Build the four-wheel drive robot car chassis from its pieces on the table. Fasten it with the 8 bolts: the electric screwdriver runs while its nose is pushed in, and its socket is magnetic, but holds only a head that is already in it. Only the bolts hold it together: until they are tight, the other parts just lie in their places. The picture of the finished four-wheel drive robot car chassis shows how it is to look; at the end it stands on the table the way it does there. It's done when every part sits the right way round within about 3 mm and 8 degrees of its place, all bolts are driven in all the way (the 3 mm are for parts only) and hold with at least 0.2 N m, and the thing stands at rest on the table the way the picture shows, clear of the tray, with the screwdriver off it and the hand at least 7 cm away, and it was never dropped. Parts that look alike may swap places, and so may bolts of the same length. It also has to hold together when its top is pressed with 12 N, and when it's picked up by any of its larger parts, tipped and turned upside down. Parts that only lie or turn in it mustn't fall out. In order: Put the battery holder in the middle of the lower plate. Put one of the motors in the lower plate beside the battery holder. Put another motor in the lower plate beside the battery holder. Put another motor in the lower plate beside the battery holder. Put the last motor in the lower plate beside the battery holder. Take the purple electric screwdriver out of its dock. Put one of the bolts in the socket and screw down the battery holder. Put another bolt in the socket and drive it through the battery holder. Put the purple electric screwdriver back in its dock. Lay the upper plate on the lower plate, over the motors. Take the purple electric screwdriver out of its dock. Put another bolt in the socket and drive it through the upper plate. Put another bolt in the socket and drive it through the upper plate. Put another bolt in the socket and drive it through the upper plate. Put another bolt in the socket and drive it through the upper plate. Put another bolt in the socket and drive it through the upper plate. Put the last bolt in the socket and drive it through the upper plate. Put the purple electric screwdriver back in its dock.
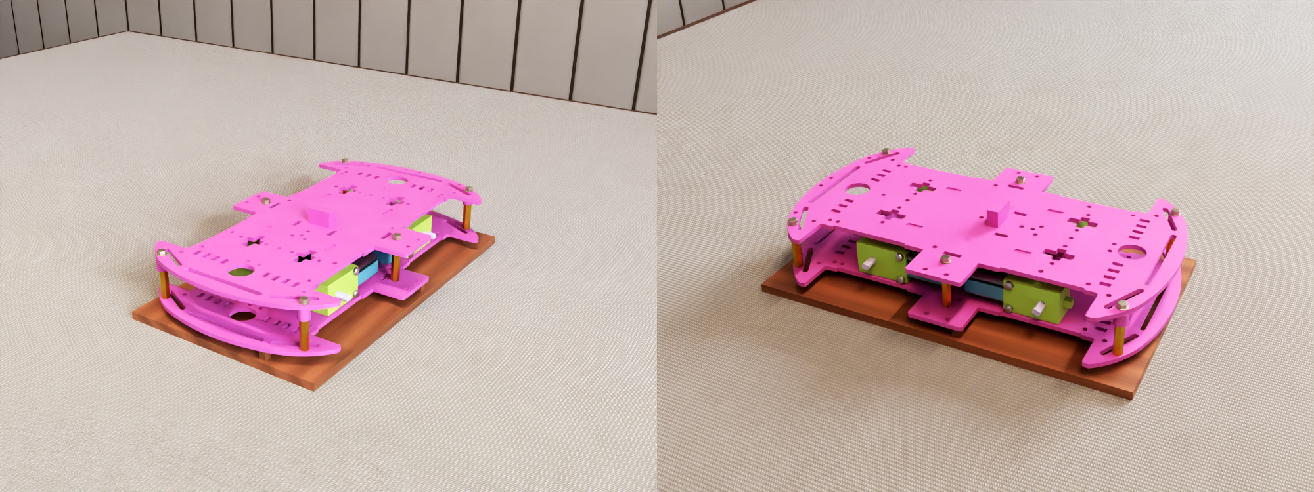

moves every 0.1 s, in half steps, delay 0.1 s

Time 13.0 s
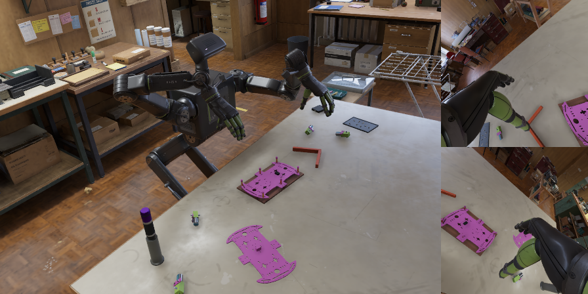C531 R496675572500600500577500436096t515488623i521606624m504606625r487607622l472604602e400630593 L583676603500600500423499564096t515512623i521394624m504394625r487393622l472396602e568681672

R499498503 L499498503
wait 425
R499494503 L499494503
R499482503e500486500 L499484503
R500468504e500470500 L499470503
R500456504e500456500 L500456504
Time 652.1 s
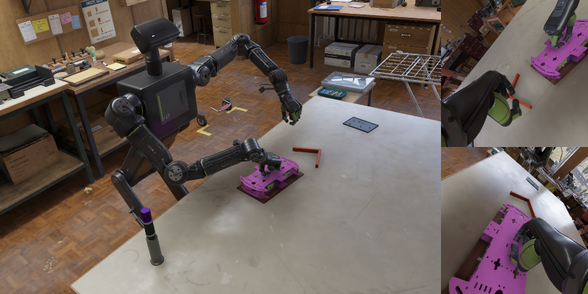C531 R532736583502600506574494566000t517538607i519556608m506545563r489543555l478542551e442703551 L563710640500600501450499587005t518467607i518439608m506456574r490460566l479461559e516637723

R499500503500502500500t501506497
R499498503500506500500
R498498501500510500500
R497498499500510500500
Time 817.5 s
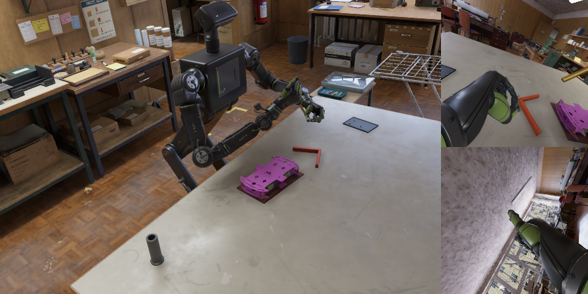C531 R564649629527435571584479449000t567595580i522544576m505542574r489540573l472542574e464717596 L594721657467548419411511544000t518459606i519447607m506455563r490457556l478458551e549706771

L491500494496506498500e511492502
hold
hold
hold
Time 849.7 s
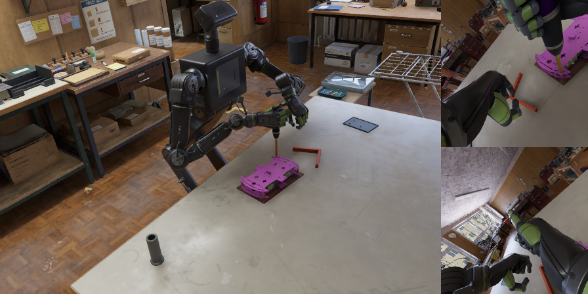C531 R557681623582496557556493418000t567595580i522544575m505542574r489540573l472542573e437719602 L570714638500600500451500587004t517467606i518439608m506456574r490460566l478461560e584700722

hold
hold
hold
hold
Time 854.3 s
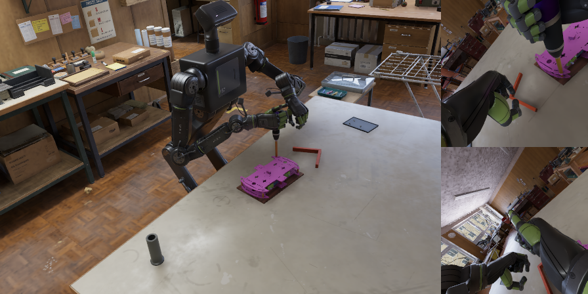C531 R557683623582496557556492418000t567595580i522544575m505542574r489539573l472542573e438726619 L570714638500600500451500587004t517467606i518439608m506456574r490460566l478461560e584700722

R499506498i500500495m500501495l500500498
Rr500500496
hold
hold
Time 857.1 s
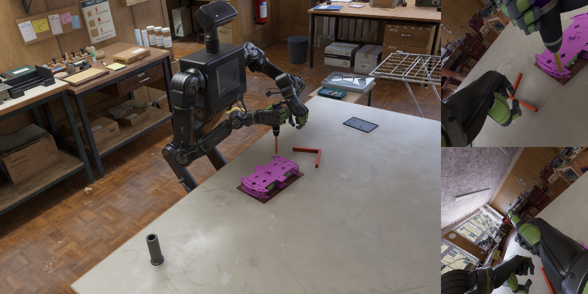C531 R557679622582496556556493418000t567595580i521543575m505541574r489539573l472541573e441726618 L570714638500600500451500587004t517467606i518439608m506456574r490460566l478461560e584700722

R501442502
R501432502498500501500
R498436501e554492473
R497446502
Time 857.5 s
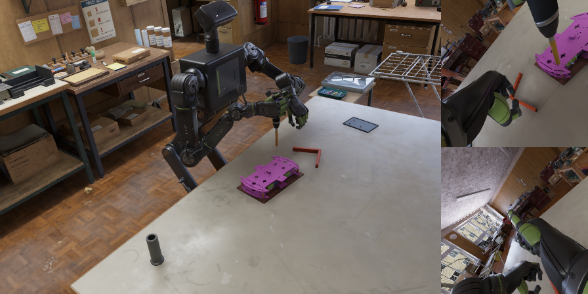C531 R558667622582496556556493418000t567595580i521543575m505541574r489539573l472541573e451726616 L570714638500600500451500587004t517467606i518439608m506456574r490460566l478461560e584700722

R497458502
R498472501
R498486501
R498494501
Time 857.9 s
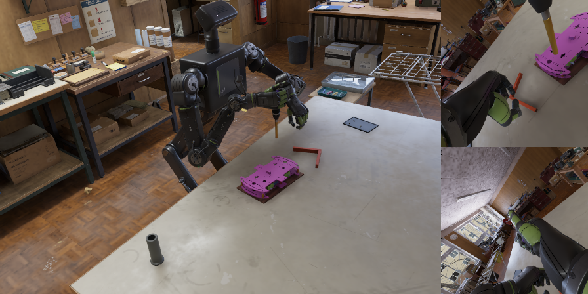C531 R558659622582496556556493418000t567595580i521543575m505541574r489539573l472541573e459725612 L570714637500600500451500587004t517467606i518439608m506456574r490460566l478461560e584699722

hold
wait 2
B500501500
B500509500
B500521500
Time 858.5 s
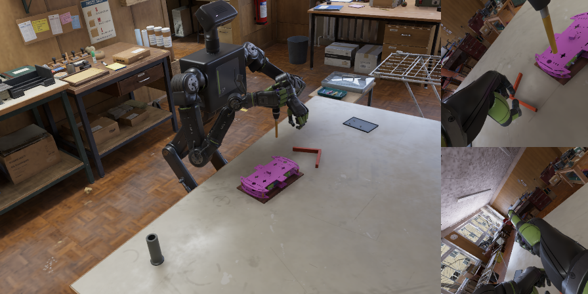C531 R558658623582496556556493418000t567595580i521543575m505541574r489539573l472541573e460725612 L570714638500600500451500587004t517467606i518439608m506456574r490460566l478461560e584699723

B499533500
B499544500
B499551500
B499556500
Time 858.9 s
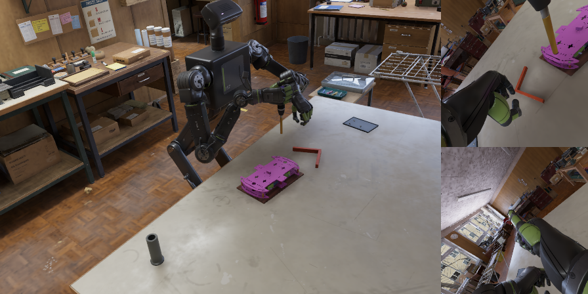C531 R566658633582496557556493418000t567595580i521543575m505541574r489539573l472541573e469725623 L578714648500600500451500587004t517467606i518439608m506456574r490460566l478461560e593699734

B499556500
B499553499
B499548500
B499541500
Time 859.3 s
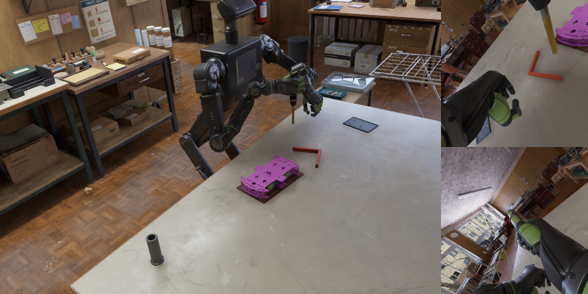C531 R580658650582496556556492418000t567595580i521543575m505541574r489539573l472541573e483725641 L593714665500600500451500587004t517467606i518439608m506456574r490460566l478461560e608699751

B500529500
B500517500
hold
hold
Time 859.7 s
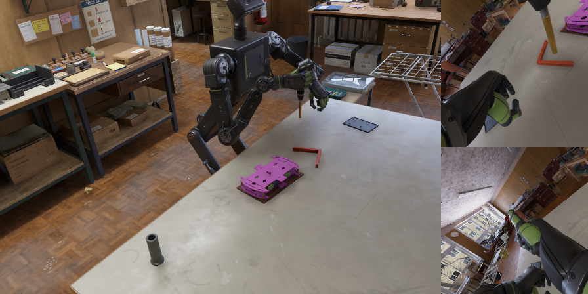C531 R591658663582496556556492418000t567595580i521543575m505541574r489539573l472541573e492725652 L603714677500600499451500587004t517467606i518439608m506456574r490460566l478461560e617700761

hold
hold
hold
hold
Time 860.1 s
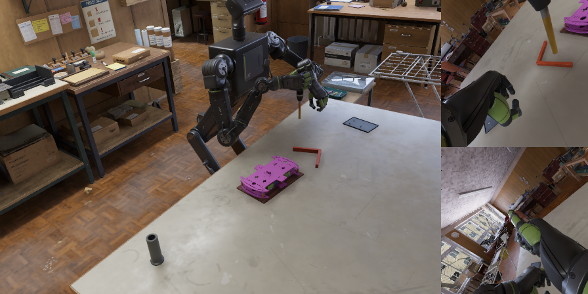C531 R590658661583496556556493417000t567595580i521543575m505541574r489539573l472541573e492725652 L602714676500600500451500587004t517467606i518439608m506456574r490460566l478461560e617699762

hold
hold
hold
hold
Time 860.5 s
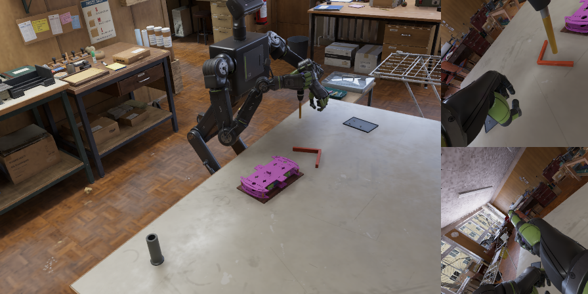C531 R591658662582496556556493418000t567595580i521543575m505541574r489539573l472541573e492725652 L603714677500600500451500587004t517467606i518439608m506456574r490460566l478461560e617699762

hold
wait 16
L502500503500502500500
L510502505500506500500
L525506510501514502500
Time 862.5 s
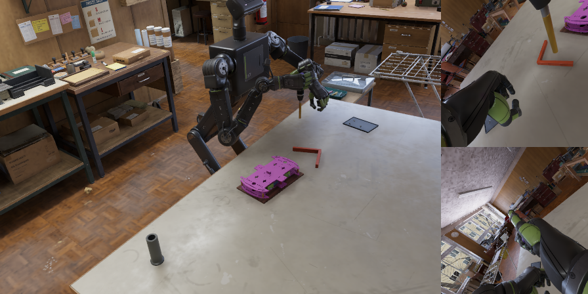C531 R590658662582496556556493418000t567595580i521543575m505541574r489539573l472541573e492725652 L603715677500600500452500588004t517467606i518439608m506456574r490460566l478461560e617699763

L544508517500522504500
L561510525500532507500
L576514530501540509500
L586516535501544509500
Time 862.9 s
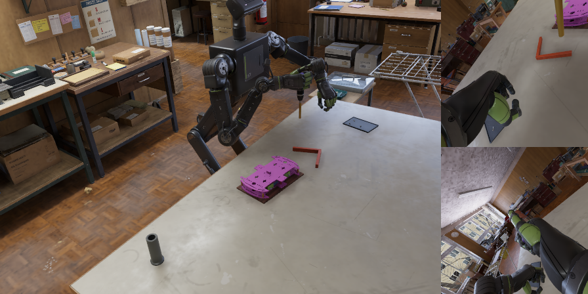C531 R590658662582496556556493418000t567595580i521543575m505541574r489539573l472541573e492725652 L614717681496600501471497596004t517467606i518439608m506456574r490460566l478461560e619695773

L590514540498546508500
L589512543498546508500
L587510544501546509500
L587512544501548509500
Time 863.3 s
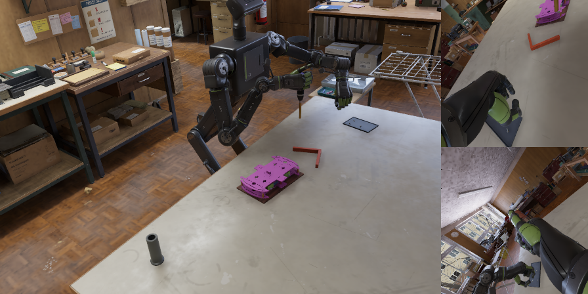C531 R591658662582496556556493418000t567595580i521543575m505541574r489539573l472541573e492725652 L635721690490599504505496600004t517467606i518439608m506456574r490460566l478461560e622687783

L586514538500548507500
L581520531500548507500
L570530524500546507500
L555538519502542506500
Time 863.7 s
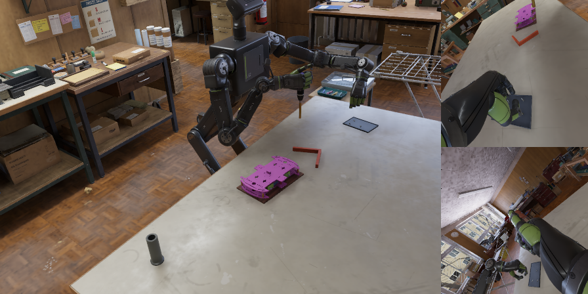C531 R591658662583496556556493418000t567595580i521543575m505541574r489539573l472541573e492725652 L653725698485599508540499592004t517467606i518439608m506456574r490460566l478461560e625684774

L528548511502536506500
L507558503502530503500
L499560498503516501500
L499550498
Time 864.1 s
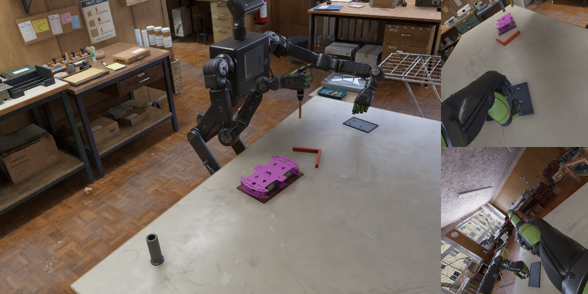C531 R591658662582496556556493418000t567595580i521543575m505541574r489539573l472541573e492725652 L659735700482598512560501580004t517467606i518439608m506456574r490460566l478461560e627683757

L500534500
L498522501
hold
L497500499
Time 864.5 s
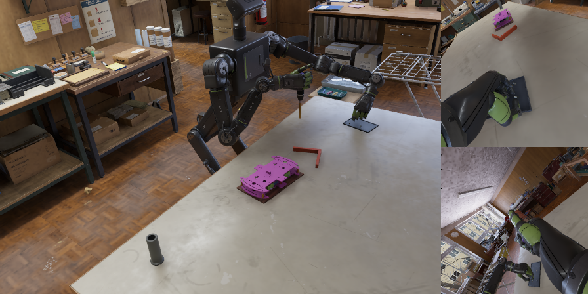C531 R591658662582496556556493418000t567595580i521543575m505541574r489539573l472541573e492725652 L660744700483598513562501579004t517467606i518439608m506456574r490460566l478461560e626684752

hold
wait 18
L496500498499502498500
L493512493
L489520490500502500500
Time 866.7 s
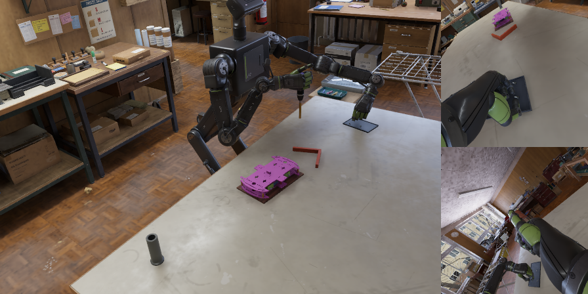C531 R591658662582496556556493418000t567595580i521543575m505541574r489539573l472541573e492725652 L660745700483598513562500578004t517467606i518439608m506456574r490460566l478461560e626685752

L491518494
L496514498
L498516501
L498514501
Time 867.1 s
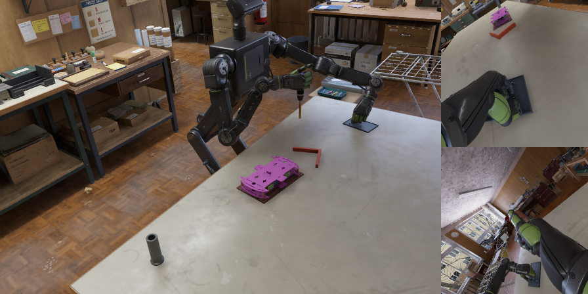C531 R590658662582496556556492418000t567595580i521543575m505541574r489539573l472541573e492725652 L659748698483598513563501578004t518467606i518439607m506456574r490460566l478461560e625685749

L497510502
L497508502
L497506502t498501502
Li500499502
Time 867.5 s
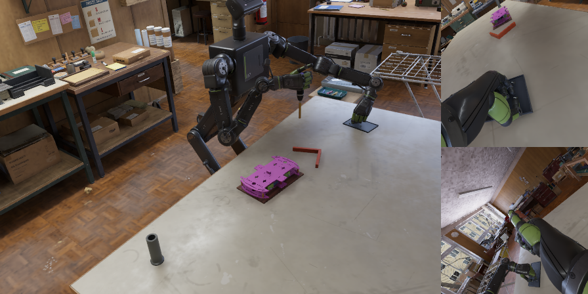C531 R590658662582496556556493418000t567595580i521543575m505541574r489539573l472541573e492725652 L659748698484598513563500578004t519467605i518440607m506456574r490460566l478461560e625685749

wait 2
Lt497501502i499498502
hold
Lt497500502i499500502
Lt499499500i500501500
L497506502t500497499i501504499m500500498r500500498l501500498
Lt501494497i501506497m500500497r500500497
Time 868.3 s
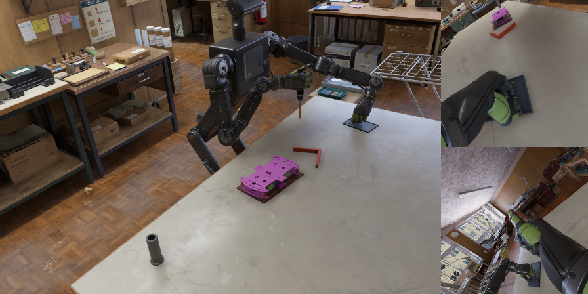C531 R590658662582496556556492418000t567595580i521543575m505541574r489539573l472541573e492725652 L659748698484598513563501578003t517466606i518440608m506456574r490460566l478461560e625685749

L498504504m500500497l501500497
Lm500500497r500500497l501500497
L497502502t500498500i500502500m500500497r500500497
L497502502m500500497r500500497l500500498
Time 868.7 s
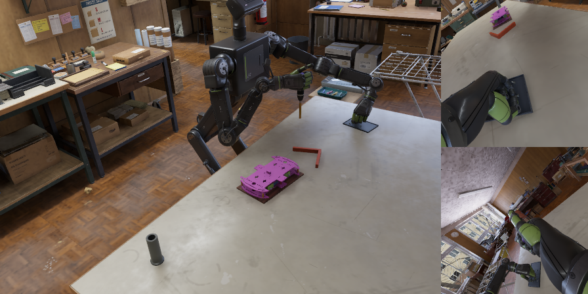C531 R591658662582496556556493418000t567595580i521543575m505541574r489539573l472541573e492725652 L659749698483598513563500578000t518460603i519446605m507456570r490460563l479461556e625685749

L497504502t500498500i500502500m500500497r500500497l500500498
Lt500497500i500502500m500500497l500500498
Lm500500497r500499497l500499498
Lm500500497l500499498
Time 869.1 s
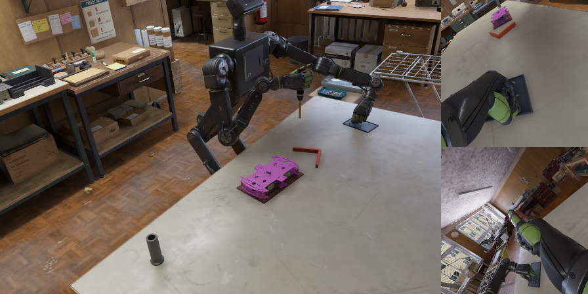C531 R590658662582496556556493418000t567595580i521543575m505541574r489539573l472541573e492725652 L659748698483598512563501578000t518460604i519446605m507456567r490460559l479461554e625685748

L497506502i501503500m500500497l500499498
Lm500499498r500499498
Lm500499498l500499499
Li500503499r499499499
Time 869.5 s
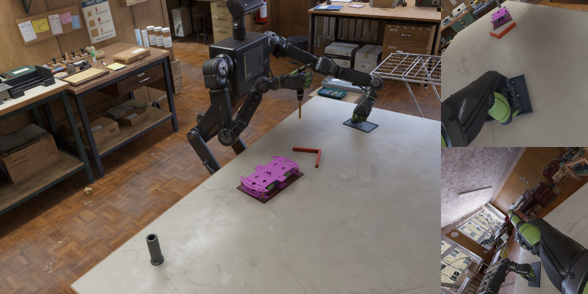C531 R590658662582496556556493418000t567595580i521543575m505541574r489539573l472541573e492725652 L659748698483598512563501578000t519460604i520447606m507456563r490459557l479459552e625685748

Lr499498499
hold
hold
Le486522490
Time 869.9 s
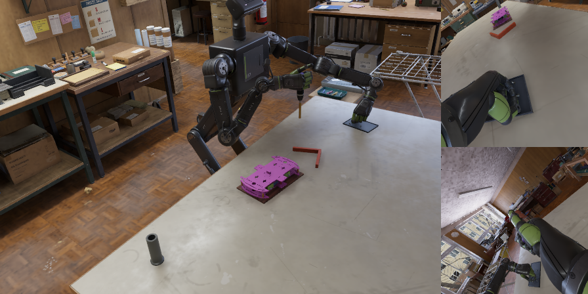C531 R590658662582496556556493418000t567595580i521543575m505541574r489539573l472541573e492725652 L659748698483598512563501578000t518460604i519447606m507455563r490457556l478459551e625685748

hold
Lt500497499
L498498504
L498490504
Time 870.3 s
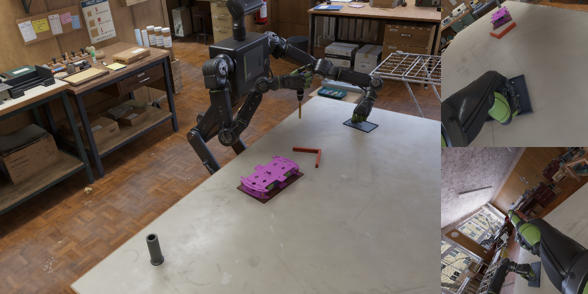C531 R590658662582496556556493418000t567595580i521543575m505541574r489539573l472541573e493725652 L659748698484598512563501578000t518460604i519447606m507455563r490457556l478459551e624688747

L498482504t500496499
L498478504
L497484502i500504498
L497492499t500496498i501504498
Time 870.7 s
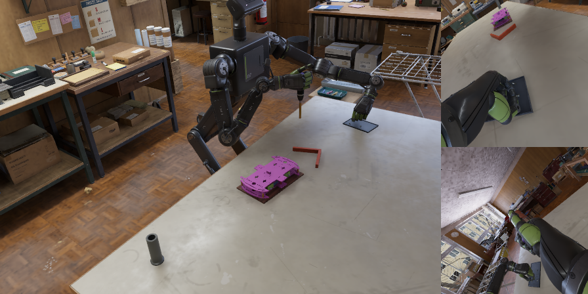C531 R591658662582496556556493418000t567595580i521543575m505541574r489539573l472541573e493725652 L659745699483598513563500578000t518460605i519447606m507455563r490457556l478459551e624688749

hold
hold
Lt500495498
hold
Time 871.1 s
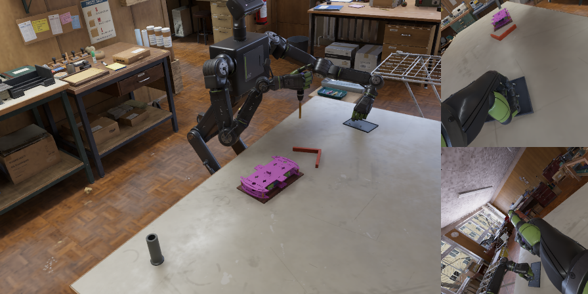C531 R591658662582496556556493418000t567595580i521543575m505541574r489539573l472541573e493725652 L659745698483598513563500578000t518460605i520447607m507455563r490457556l478459551e624688749

hold
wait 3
Lt501496498
hold
Li500505498
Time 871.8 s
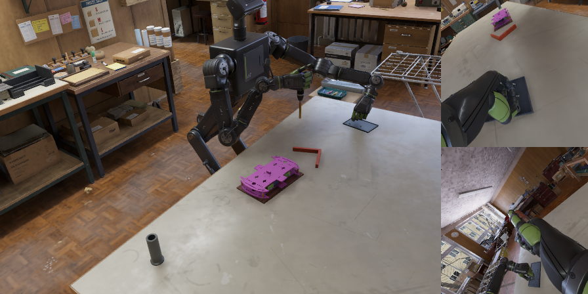C531 R591658662582496556556493418000t567595580i521543575m505541574r489539573l472541573e493725652 L659745698483598513563500578000t518459605i520446607m507455563r490457556l478459551e624688749

hold
hold
L497498499t501495497
L497504499
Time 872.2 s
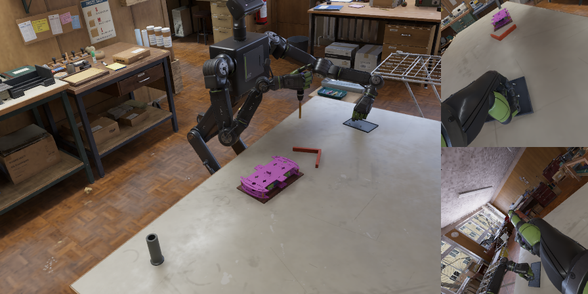C531 R591658662582496556556493418000t567595580i521543575m505541574r489539573l472541573e493725652 L659745698483598513563500578000t518460606i519447607m507455562r490457556l478459551e624688749

L496508500
L494510499
L496510498
hold
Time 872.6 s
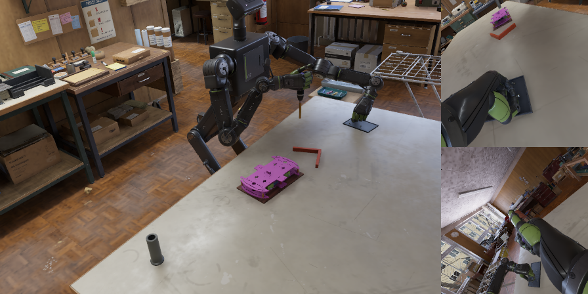C531 R591658662582496556556493418000t567595580i521543575m505541574r489539573l472541573e493725652 L659747698483598513563500578000t518460606i519447607m507455562r490457556l478459551e624688749

hold
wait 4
Lt500497498i500503498
Lt500499500i500501500
Lt500502500i500498500
